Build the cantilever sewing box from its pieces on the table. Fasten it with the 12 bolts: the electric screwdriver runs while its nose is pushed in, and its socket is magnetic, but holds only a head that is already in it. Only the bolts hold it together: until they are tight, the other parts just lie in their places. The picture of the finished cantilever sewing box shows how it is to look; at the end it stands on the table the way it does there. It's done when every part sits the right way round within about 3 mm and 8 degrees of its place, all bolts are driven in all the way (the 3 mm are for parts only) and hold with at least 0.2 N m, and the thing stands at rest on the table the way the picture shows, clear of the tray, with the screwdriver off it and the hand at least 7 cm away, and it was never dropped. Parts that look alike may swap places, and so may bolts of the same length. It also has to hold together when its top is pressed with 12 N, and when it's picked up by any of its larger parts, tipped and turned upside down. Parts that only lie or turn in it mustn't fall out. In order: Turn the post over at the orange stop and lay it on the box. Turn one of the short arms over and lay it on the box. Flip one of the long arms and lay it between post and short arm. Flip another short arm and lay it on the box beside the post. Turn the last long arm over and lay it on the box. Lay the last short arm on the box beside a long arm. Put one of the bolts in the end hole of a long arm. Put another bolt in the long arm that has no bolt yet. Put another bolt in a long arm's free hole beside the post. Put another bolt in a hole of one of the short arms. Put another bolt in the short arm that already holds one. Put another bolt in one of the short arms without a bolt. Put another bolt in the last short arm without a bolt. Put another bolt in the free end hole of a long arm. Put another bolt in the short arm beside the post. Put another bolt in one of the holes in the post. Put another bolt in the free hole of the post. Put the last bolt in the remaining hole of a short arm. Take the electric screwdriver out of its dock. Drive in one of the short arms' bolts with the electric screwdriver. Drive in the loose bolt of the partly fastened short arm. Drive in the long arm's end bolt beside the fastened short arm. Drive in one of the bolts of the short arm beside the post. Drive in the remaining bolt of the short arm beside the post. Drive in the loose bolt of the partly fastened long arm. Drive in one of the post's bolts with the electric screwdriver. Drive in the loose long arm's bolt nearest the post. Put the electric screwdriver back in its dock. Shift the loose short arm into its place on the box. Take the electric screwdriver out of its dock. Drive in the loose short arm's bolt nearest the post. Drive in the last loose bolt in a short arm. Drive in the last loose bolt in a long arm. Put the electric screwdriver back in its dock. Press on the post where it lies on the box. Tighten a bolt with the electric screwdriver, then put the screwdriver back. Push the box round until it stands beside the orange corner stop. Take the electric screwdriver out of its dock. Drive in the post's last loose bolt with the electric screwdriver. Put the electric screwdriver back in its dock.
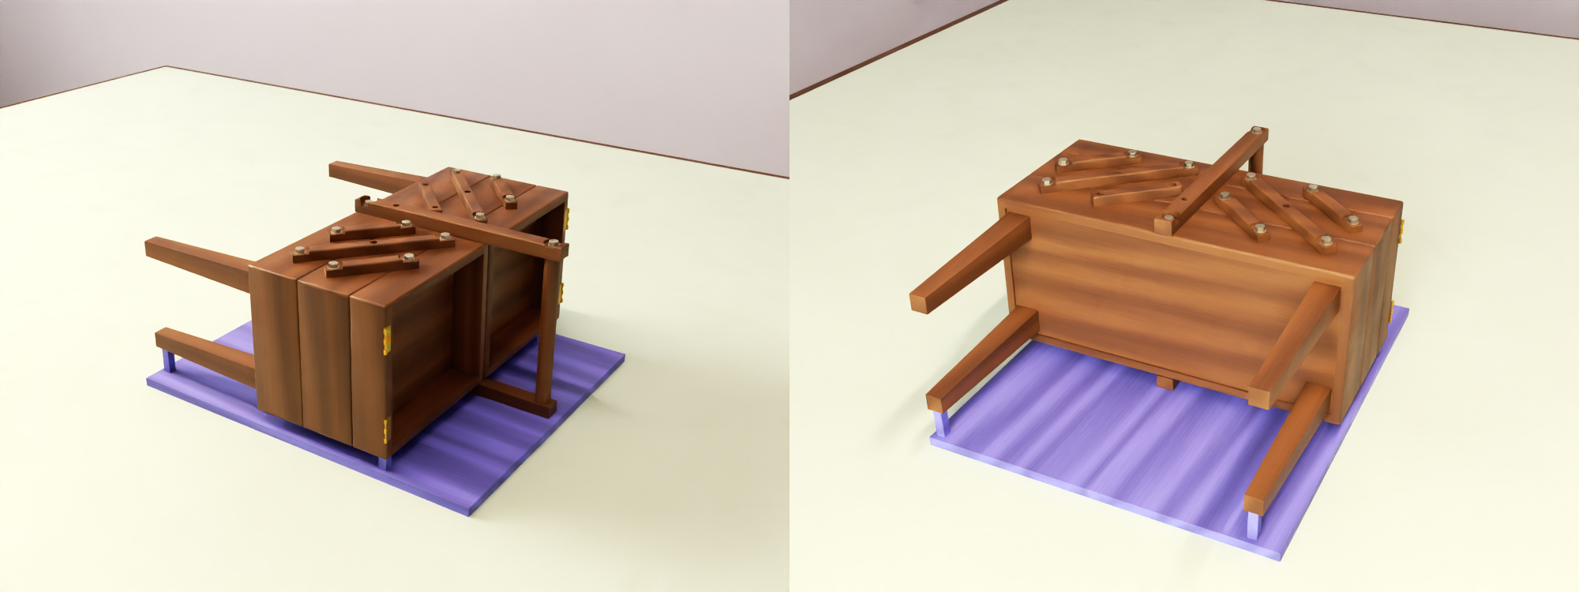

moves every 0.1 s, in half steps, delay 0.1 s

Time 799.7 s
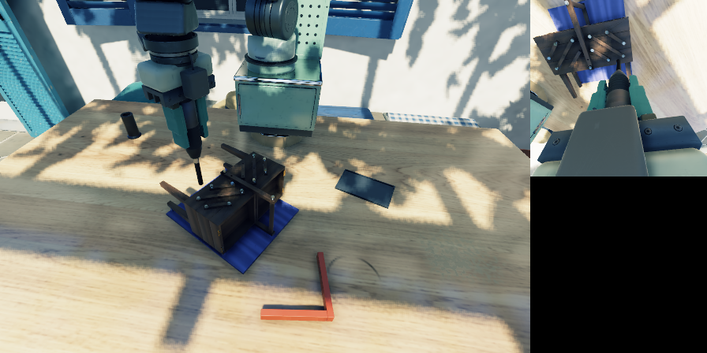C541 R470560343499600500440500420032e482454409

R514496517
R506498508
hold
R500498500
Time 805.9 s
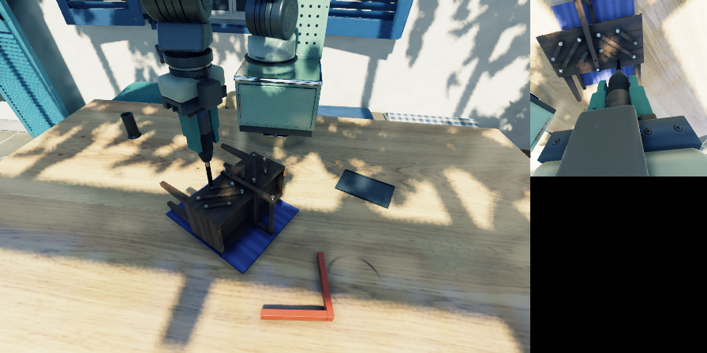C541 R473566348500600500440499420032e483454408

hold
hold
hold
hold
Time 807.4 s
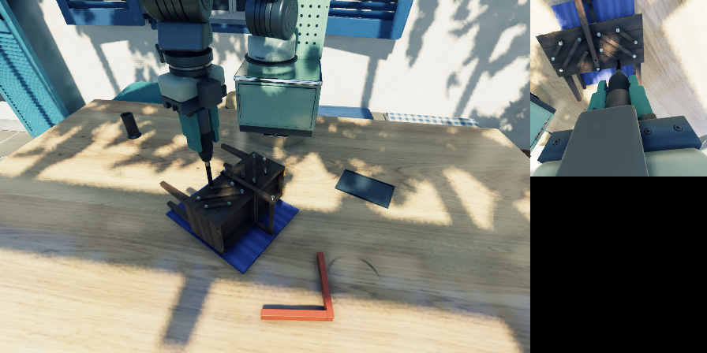C541 R473566348500600500440499420032e483453409

R500508500
R500510500
R501510502
R499510503
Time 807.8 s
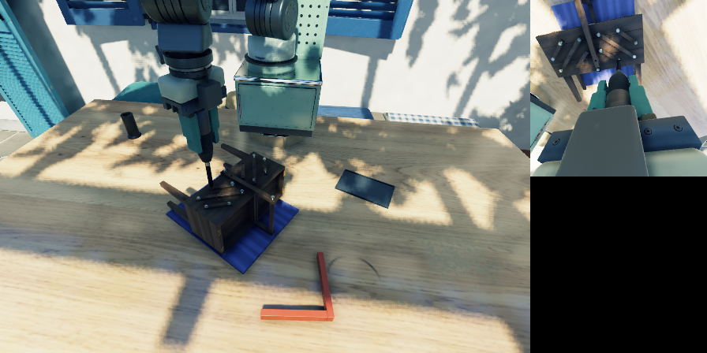C541 R473566348500600499440499420032e483454408

R499510503
hold
hold
hold
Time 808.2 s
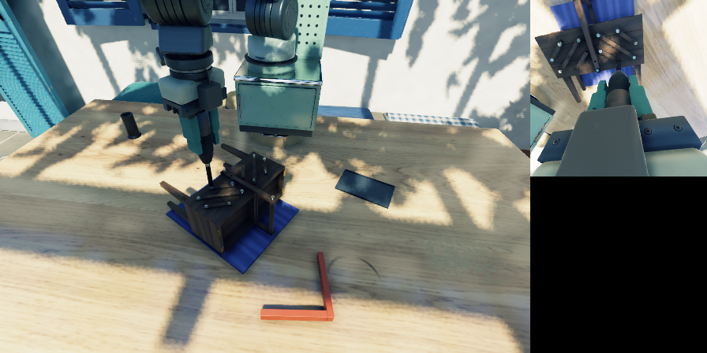C541 R473567348500600499440499420032e483454408

hold
hold
hold
hold
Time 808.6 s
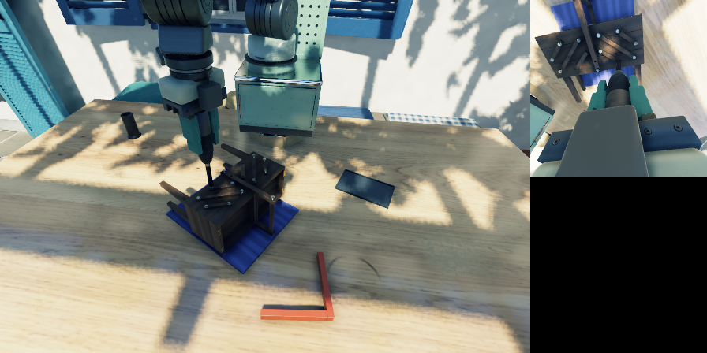C541 R473567348500600499440499420032e483454408

hold
hold
hold
hold
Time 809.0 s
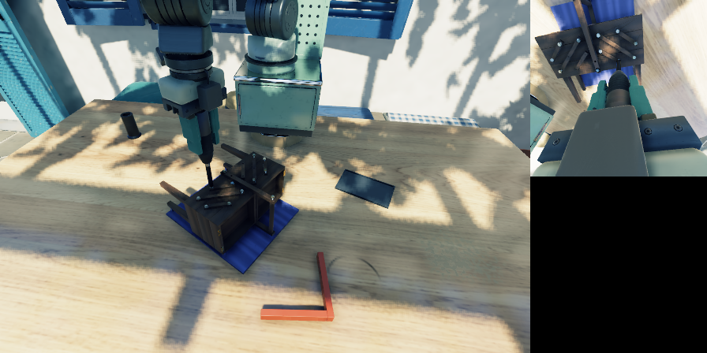C541 R473567348500600499440499420032e482454408

hold
hold
R499508503
R499510503
hold
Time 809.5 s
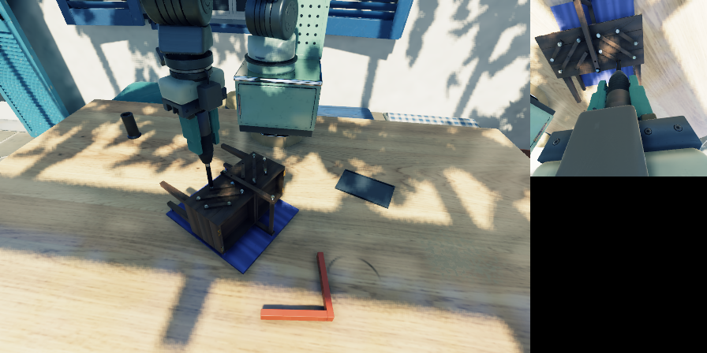C541 R473567348500600499440499420032e482454408

hold
hold
hold
R498508504
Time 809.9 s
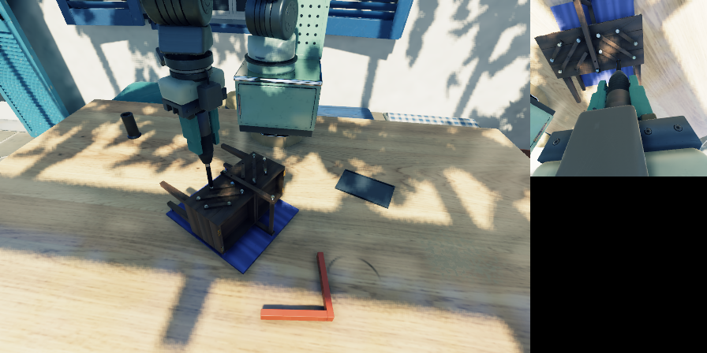C541 R473567348500600499440499420032e482454408

hold
hold
hold
R499508503
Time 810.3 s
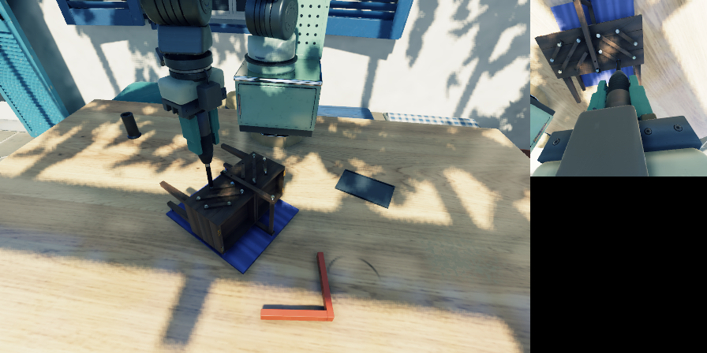C541 R473567348500600499440499420032e482454408

hold
hold
hold
hold
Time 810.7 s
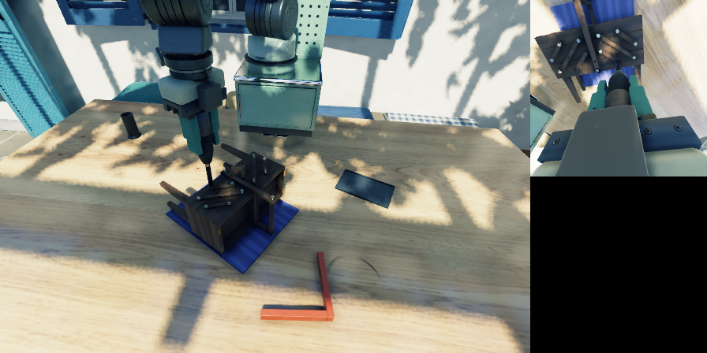C541 R473567348500600499440499420032e482454408

hold
hold
hold
hold
hold
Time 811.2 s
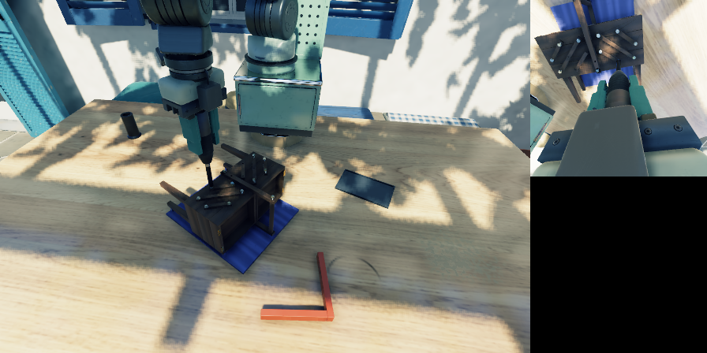C541 R473567348500600499440499420032e482454408

R499506503
R499504503
R499502503
R499500503
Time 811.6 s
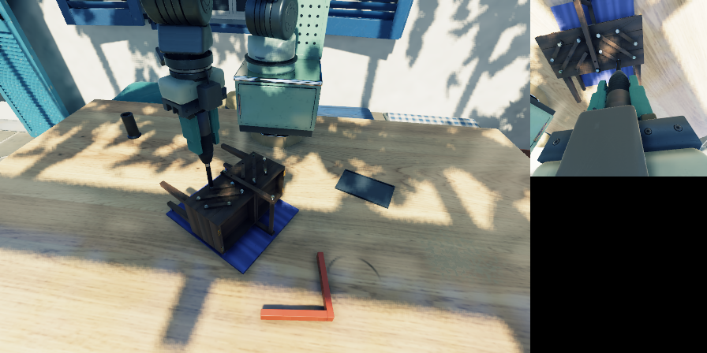C541 R473567348500600499440499420032e483454408

R499498503
R499498503
hold
R500500500
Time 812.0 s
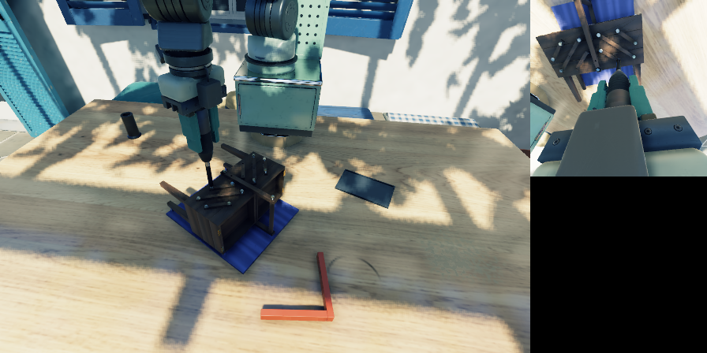C541 R473566348500600499440499420032e483453409

hold
hold
hold
hold
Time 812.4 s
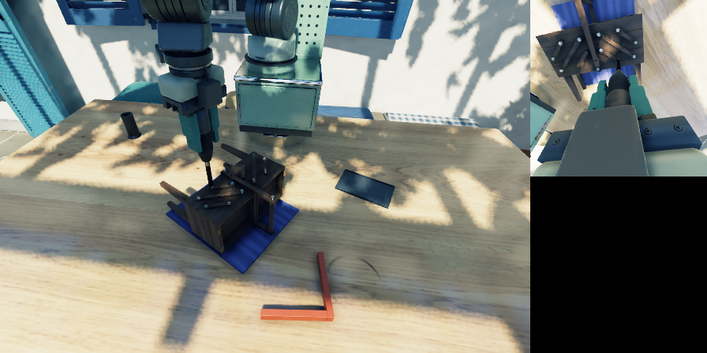C541 R473566348500600500440499420032e483454409

hold
hold
hold
hold
hold
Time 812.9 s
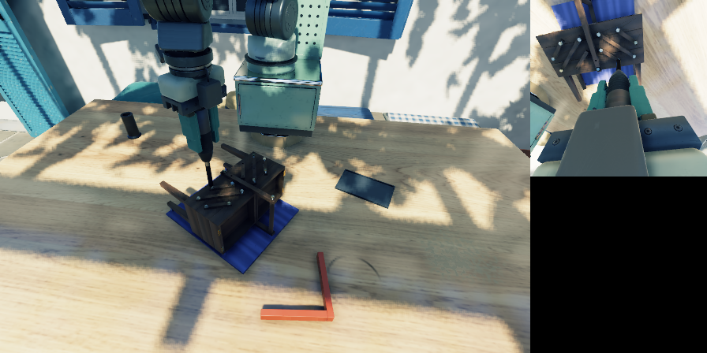C541 R473566348500600500440499420032e483454409

R501502502
R501504502
R501506502
R500508500
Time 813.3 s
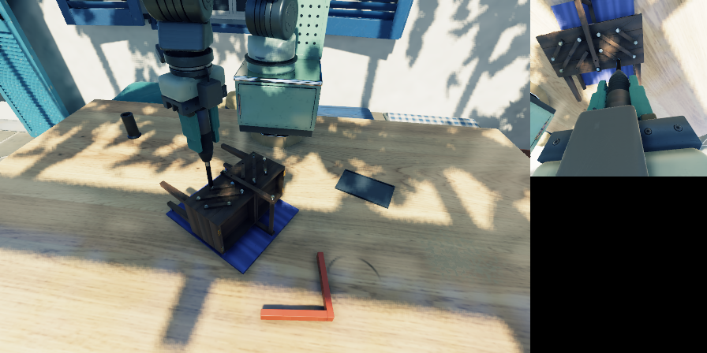C541 R473566348499600499440499420032e483453409

hold
R499506503
R499508503
hold
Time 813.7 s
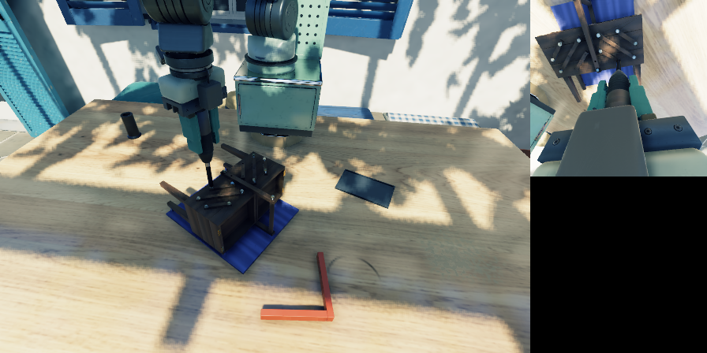C541 R473566348500600499440499420032e483454408

hold
R499508503
hold
R499508503
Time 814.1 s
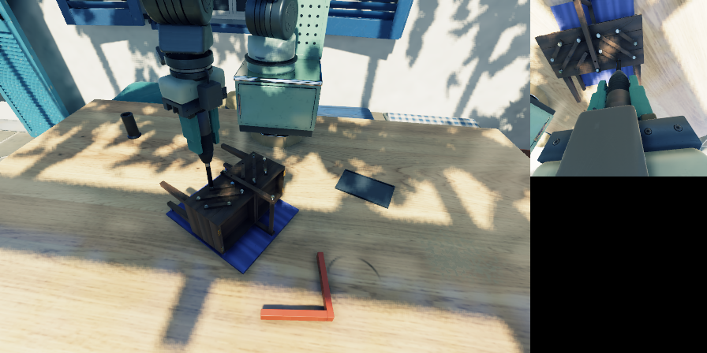C541 R473567348500600499440499420032e483454408

R499508503
hold
hold
hold
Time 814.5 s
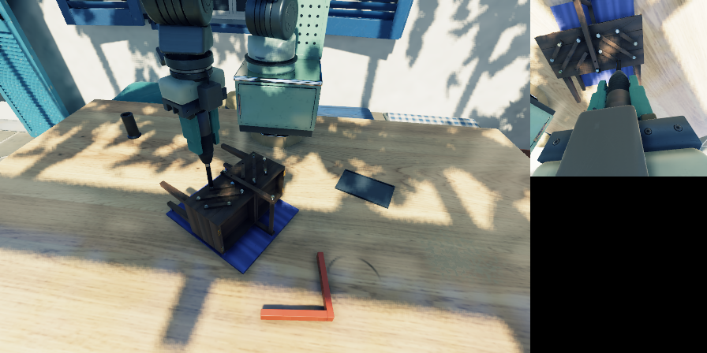C541 R473567348500600499440499420032e483454408

hold
hold
hold
hold
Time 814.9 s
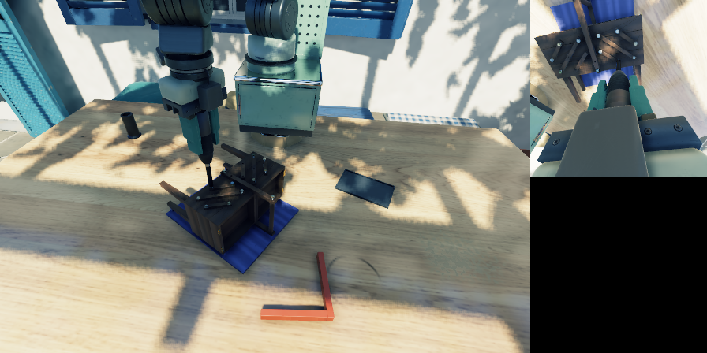C541 R473567348500600499440499420032e483454408

hold
hold
hold
hold
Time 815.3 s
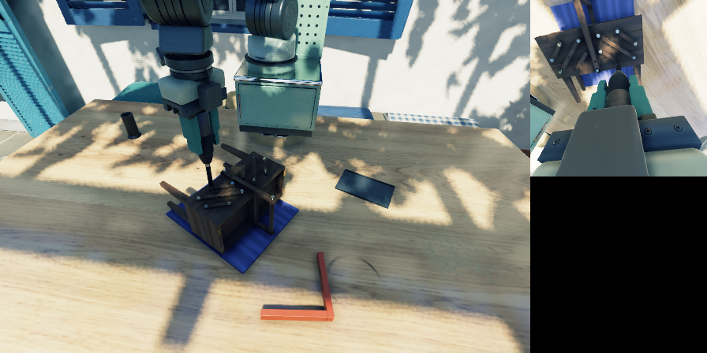C541 R473567347500600499440499420032e483454408

hold
hold
hold
R499506503
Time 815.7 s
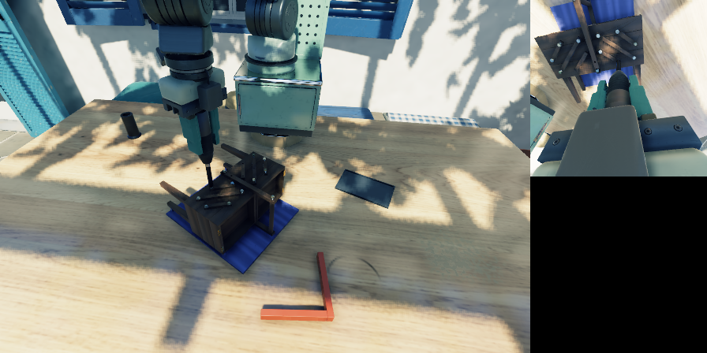C541 R473567347500600499440499420032e483454408

R499504503
R499502503
R499500503
R499498503
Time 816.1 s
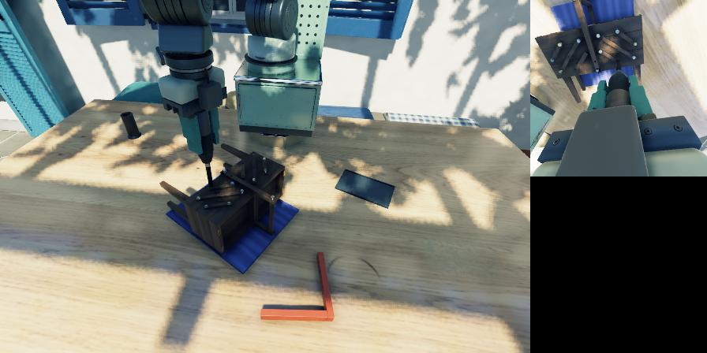C541 R473566347500600499440499420032e483454408

R499498503
R499498503
hold
hold
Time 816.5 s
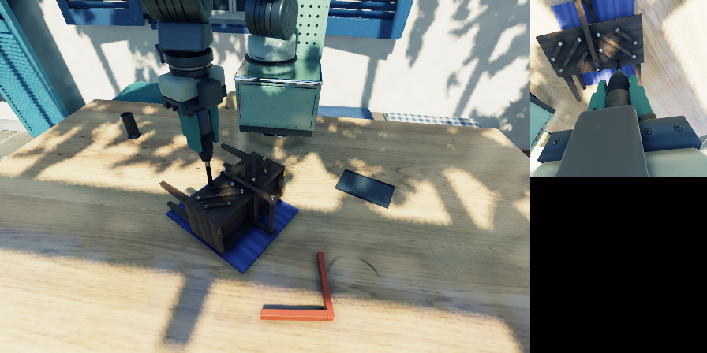C541 R473566348499600499440499420032e483453409

hold
hold
hold
hold
hold
